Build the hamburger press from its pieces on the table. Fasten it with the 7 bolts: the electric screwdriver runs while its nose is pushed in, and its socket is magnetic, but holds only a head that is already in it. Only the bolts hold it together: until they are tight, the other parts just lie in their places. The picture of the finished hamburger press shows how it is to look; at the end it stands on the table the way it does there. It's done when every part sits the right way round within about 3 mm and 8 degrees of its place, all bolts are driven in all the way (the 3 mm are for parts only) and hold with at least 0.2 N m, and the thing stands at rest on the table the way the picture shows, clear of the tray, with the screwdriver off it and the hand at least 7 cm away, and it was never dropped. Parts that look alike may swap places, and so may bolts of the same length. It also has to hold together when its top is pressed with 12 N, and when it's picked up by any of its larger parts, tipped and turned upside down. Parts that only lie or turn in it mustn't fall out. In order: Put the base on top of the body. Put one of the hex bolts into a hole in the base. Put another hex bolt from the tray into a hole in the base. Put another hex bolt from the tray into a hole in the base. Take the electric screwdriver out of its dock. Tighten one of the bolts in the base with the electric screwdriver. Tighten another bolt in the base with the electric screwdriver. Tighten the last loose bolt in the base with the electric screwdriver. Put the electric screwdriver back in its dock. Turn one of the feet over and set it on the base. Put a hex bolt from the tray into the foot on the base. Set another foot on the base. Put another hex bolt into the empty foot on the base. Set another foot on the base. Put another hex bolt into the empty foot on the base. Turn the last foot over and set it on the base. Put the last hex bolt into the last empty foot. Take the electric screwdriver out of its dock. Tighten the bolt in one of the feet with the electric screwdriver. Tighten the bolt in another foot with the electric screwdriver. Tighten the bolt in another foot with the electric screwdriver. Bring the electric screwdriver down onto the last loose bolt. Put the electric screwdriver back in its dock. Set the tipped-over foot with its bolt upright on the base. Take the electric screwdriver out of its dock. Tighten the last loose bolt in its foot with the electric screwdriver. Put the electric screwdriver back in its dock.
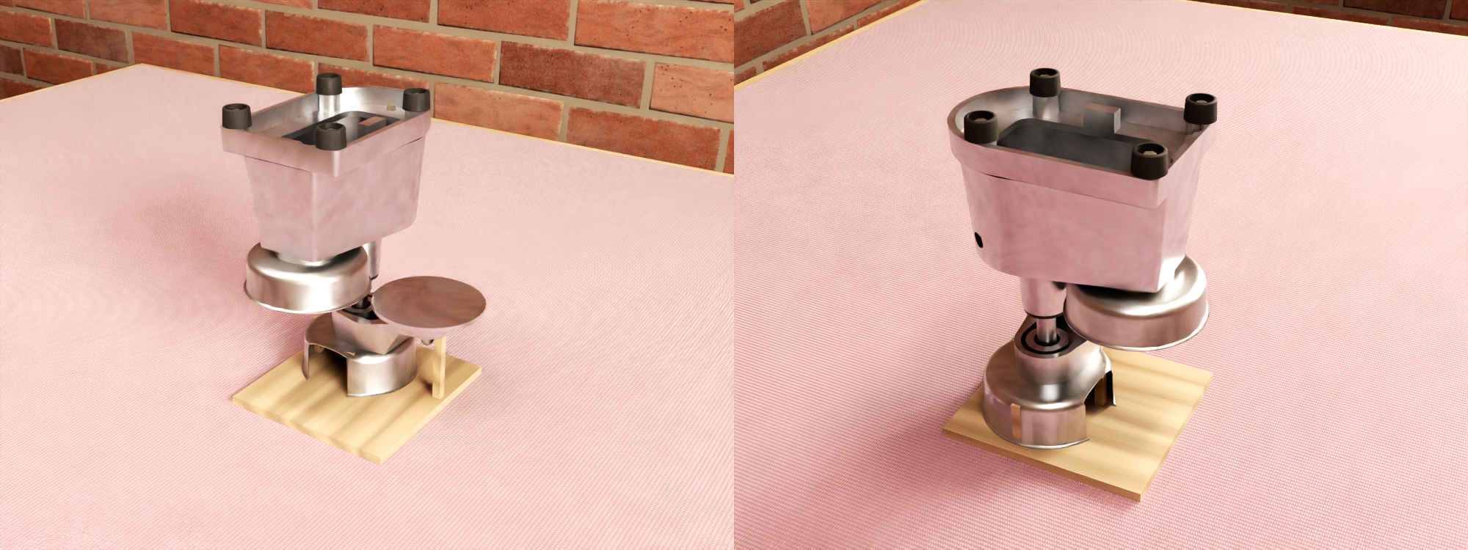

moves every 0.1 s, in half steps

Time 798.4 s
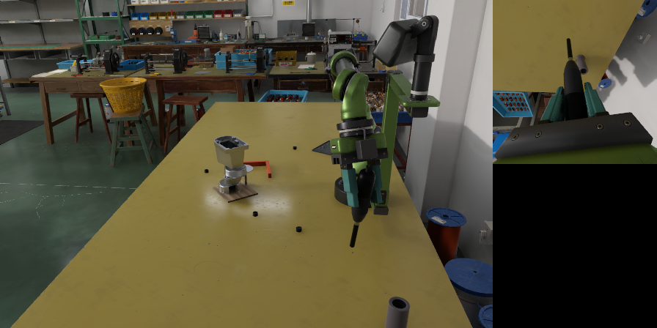C523 R556595414512592462597497523037e563545512

R552512412479456494500e464560439
R547510418479462494500
R537508434482470494500e477560449
R529506450483476495500
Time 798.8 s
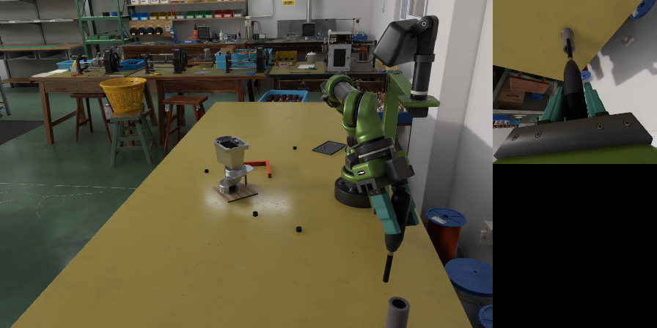C523 R567598397529585456586498552037e558558499

R518504465489484496500
R512502477493490498500
R504500489
hold
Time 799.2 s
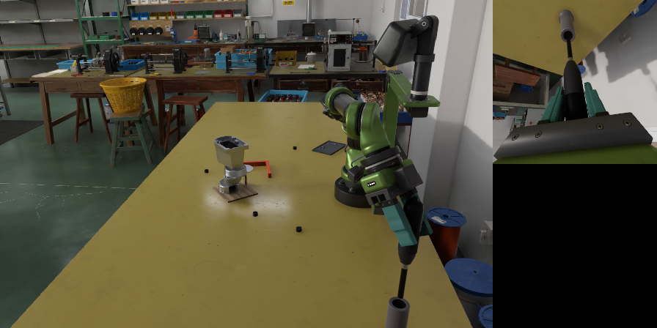C523 R570598391534581453581500559037e558563495

hold
hold
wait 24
R501502502
R501506502
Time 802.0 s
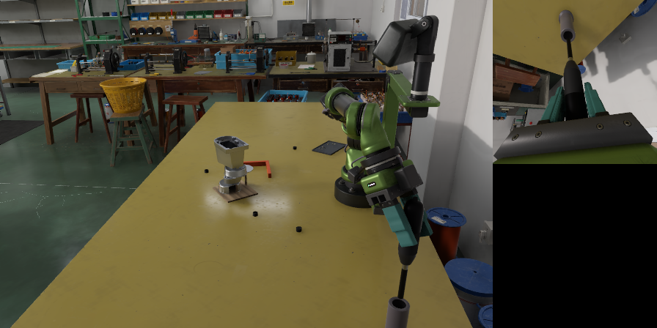C523 R570599391534582453581500559037e557563495

R500514500
R500524500
R500536500
R500544500
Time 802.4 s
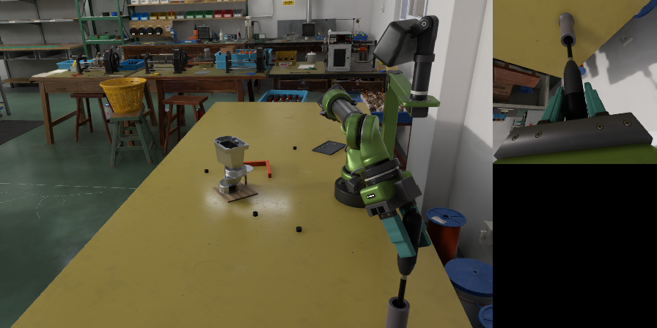C523 R570606391534582453581500559037e556564496

R500550500
R501552502
R498552501
R498550501
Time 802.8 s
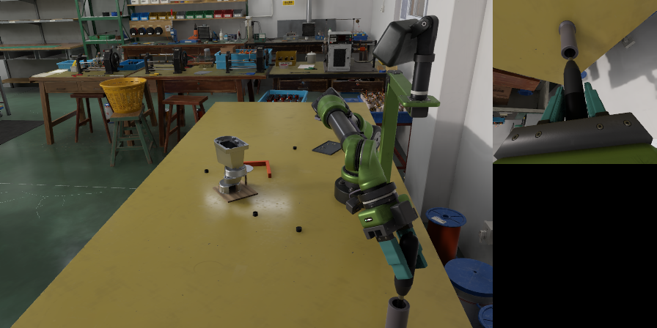C523 R570618391534582453581500559037e553566496

R500544500
R500534500
R500526500
R501518502
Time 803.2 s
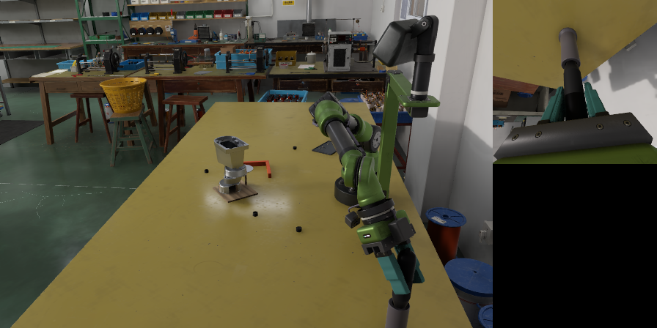C523 R570625391534582453581500559037e551569496

R500510500
R502506499
R502506499
R503506497499500498523
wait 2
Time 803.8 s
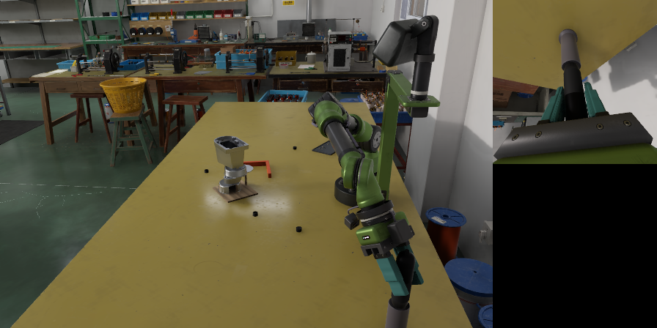C523 R570626392534582453581500558037e550569496

hold
R502504499
hold
hold
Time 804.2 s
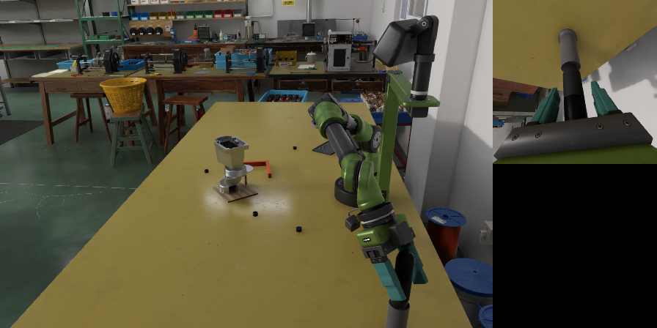C523 R570626391534581453581500559060e550569495

hold
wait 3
Re520484496
hold
hold
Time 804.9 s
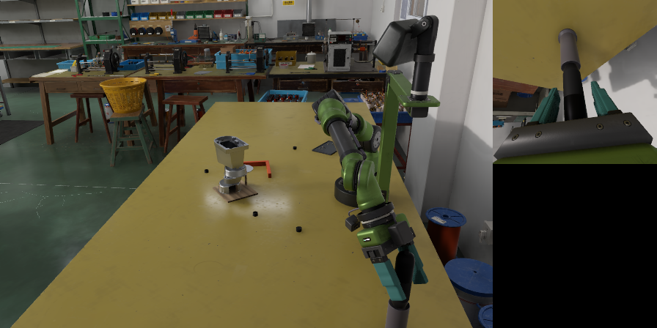C523 R570626391534581453581500559060e553567495

hold
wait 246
R498496501
R497492505
R493484511
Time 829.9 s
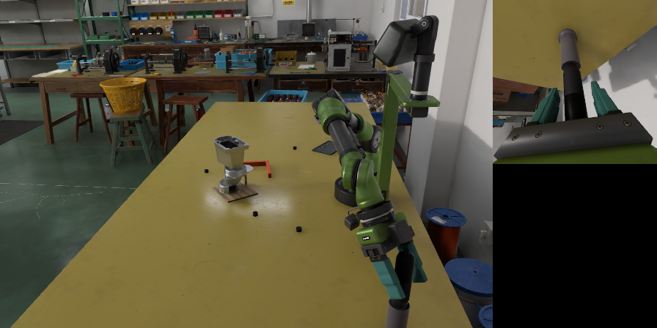C523 R570625392534581453581500559060e553567496

R490476516
R488468520
R485460523
R481456528
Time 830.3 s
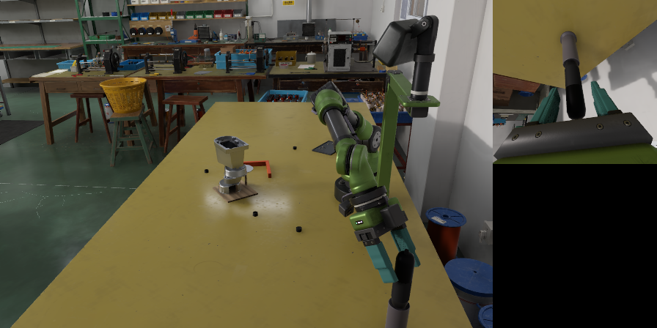C523 R567619396534581453581500559060e552562500

R475454533501498502500
R476464540
R478478549504498502480
R477494557505496503500
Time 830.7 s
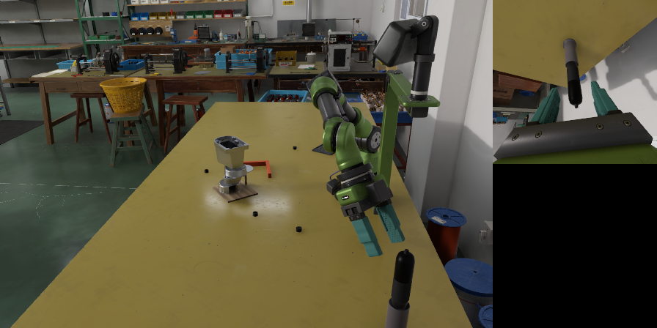C523 R562611405534582454581500559060e550556508

R479506566507496505500
R476524576508494507500
R475536584509494508500
R474544588509494508500
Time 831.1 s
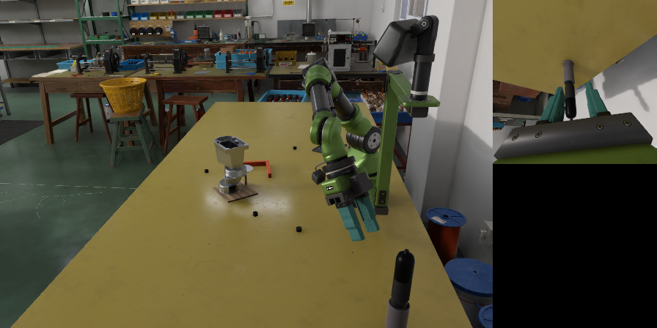C523 R557615422531586460578501562040e549549520

R471546588509492508500
R472546589509492508500
R472544592511494507500
R472546592511494507500
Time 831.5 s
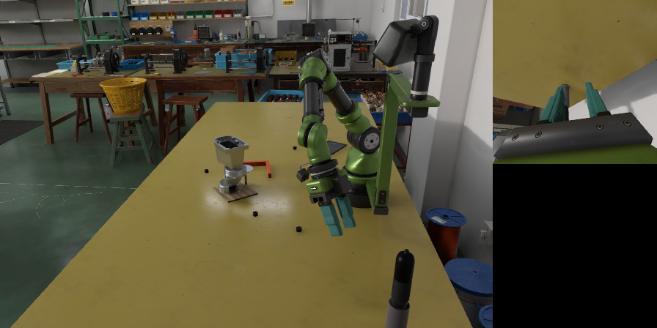C523 R550625442528590467575501566040e549545532

R472548592509492508500
R470546591510492510500
R470544591510494510500
R470542591509494508500
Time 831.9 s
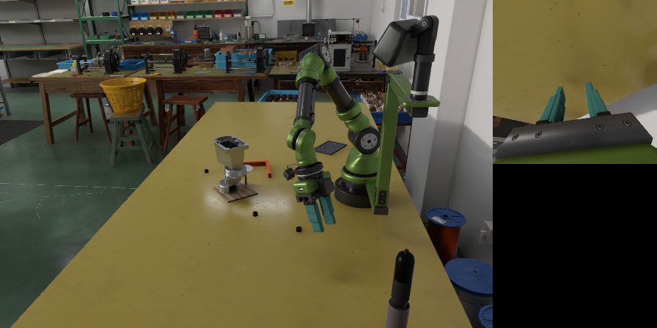C523 R545634460524594474572501570040e550542541

R470542591509492508500
R472542589509492508500
R472544587511494507500
R473544581509494508500
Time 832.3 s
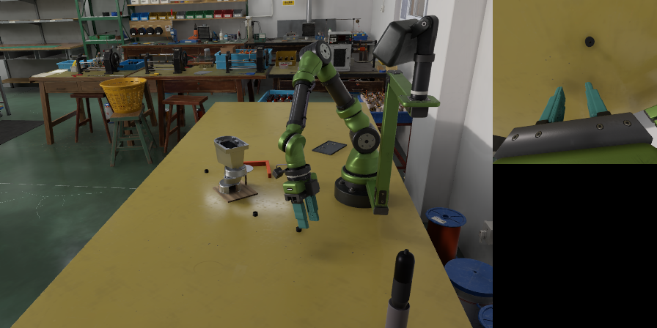C523 R538645482519597482567501574040e551541548

R476540576509494508500
R482532564508496507500
R486524550507496505500
R489516534
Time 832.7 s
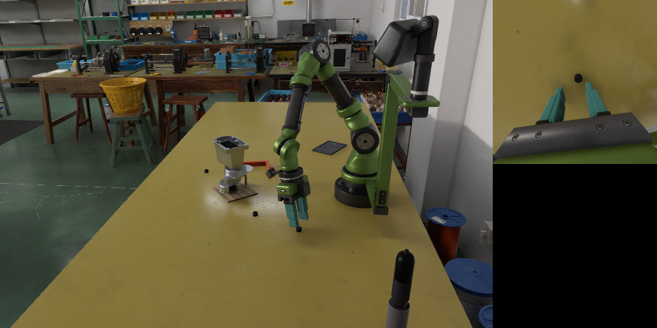C523 R534652495515598487565500576040e551541552

R494508521
R498504510501500502500
hold
hold
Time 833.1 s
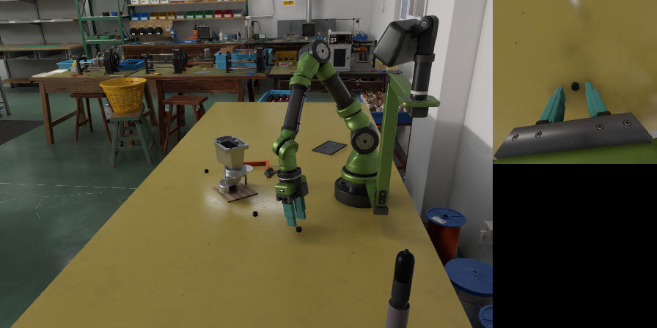C523 R533654499514598489564500577040e551541553

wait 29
R500500500500500500488
R498504501
R498508501
R498512501
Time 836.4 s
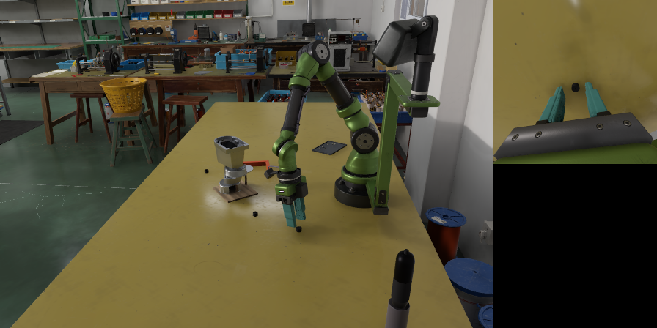C523 R532655499514598489564500577036e551542552

R500516503
R500518503
R498518501
R500516500
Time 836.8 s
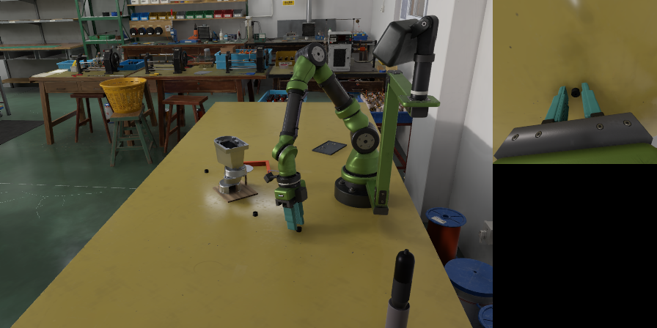C523 R532658500514598489564500577028e548544552

R500512500
R500508500
R500506500
hold
